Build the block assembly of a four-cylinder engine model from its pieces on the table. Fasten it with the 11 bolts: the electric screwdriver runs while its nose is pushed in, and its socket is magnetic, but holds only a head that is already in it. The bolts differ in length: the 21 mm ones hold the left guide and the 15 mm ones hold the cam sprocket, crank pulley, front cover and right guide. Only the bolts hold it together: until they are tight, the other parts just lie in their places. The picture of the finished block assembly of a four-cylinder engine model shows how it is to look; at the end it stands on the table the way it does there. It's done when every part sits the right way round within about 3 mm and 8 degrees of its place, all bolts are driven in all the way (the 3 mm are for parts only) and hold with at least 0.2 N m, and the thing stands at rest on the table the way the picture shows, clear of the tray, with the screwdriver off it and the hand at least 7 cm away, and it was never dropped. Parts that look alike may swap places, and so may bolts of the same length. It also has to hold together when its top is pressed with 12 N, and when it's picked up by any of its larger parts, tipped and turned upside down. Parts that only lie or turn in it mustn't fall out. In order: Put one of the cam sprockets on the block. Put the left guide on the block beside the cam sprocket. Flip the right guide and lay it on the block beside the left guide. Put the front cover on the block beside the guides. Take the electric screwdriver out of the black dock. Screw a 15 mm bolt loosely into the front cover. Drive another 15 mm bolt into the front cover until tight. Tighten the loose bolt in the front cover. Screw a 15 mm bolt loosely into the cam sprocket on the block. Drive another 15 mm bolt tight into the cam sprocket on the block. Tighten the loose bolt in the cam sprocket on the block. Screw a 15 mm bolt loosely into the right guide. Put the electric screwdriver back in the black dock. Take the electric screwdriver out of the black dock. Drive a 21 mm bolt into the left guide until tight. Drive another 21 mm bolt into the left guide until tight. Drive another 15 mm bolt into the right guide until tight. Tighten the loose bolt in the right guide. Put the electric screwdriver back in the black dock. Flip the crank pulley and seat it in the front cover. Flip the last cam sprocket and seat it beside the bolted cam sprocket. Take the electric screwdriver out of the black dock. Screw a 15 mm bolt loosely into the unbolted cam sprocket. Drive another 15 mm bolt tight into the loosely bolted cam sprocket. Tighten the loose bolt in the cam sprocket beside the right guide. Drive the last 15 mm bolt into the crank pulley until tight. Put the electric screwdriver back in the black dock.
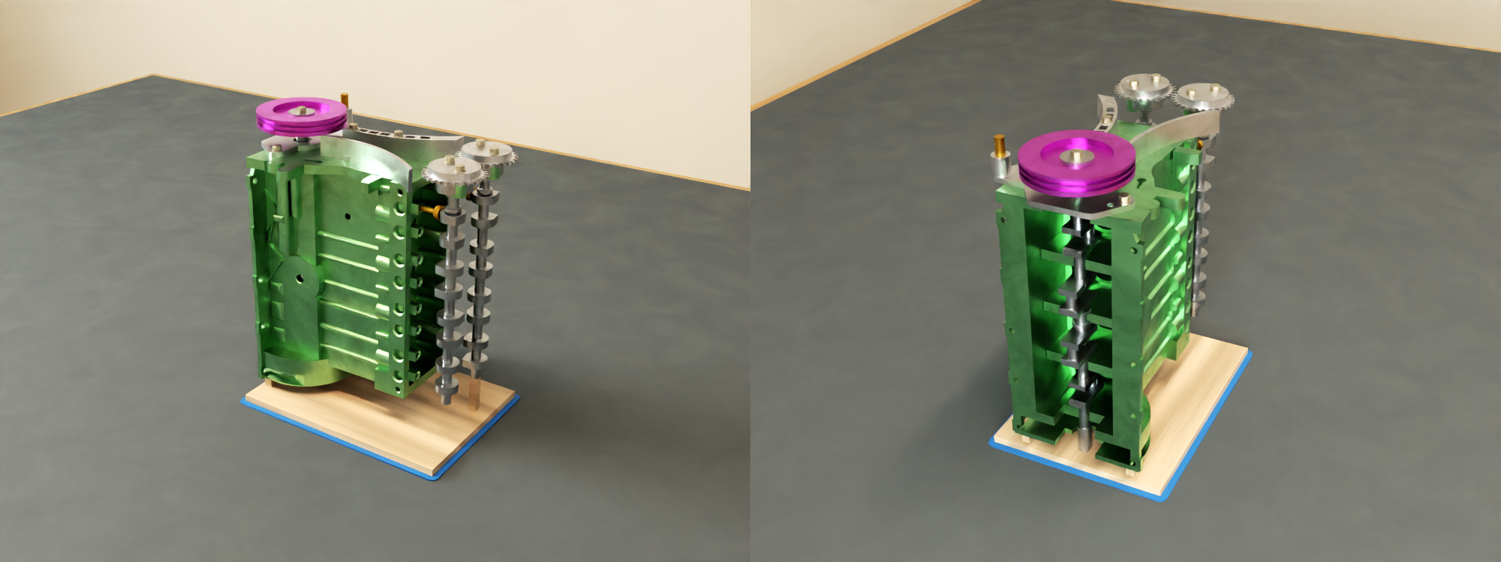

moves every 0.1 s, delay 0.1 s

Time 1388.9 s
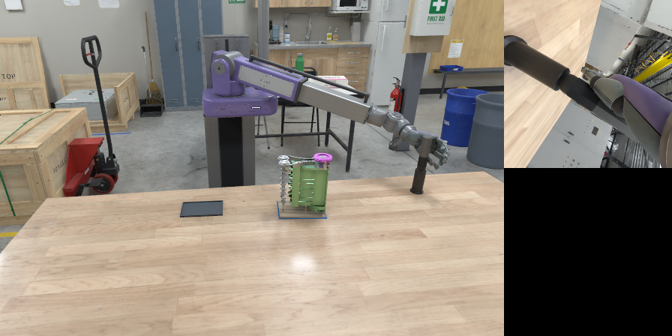C525 R656629538480530407598508482000t565595580i523588610m505593616r486587610l467576596e616601598

R506497508
R513495515
R520492522
R525490527t501500500
R525490528
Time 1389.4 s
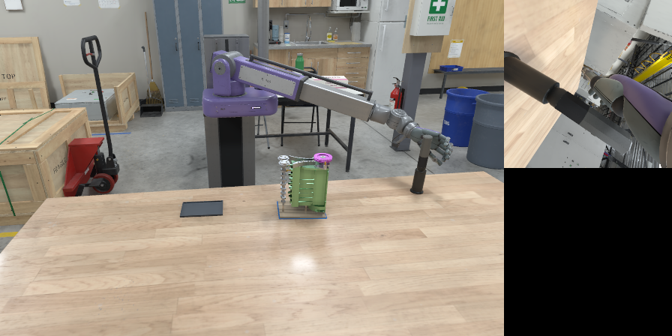C525 R663626546480530407598508482000t564596580i523588610m505593616r486587610l467576596e623599605

R520492523
R511495513
hold
hold
hold
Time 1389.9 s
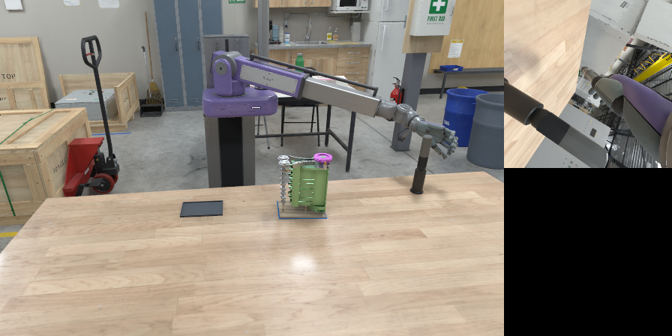C525 R669625552480530407598508482000t565596580i523588610m505593616r486587610l467576596e628598610

hold
hold
hold
hold
hold
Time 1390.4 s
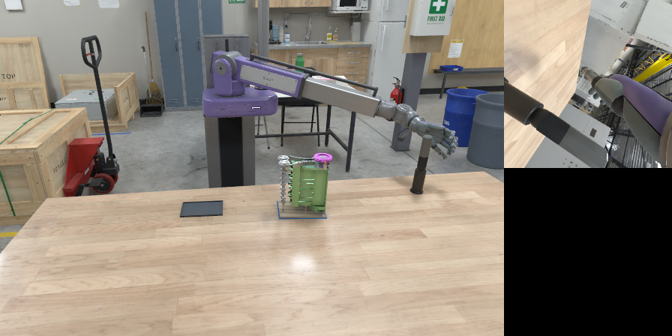C525 R669625552480530407598508482000t565596580i523588610m505593616r486587610l467576596e628598610

hold
hold
hold
hold
hold
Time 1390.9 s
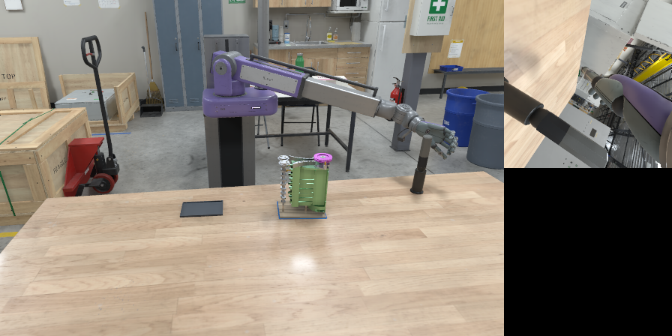C525 R669625552480530407598508482000t565596580i523588610m505593616r486587610l467576596e628598610

done
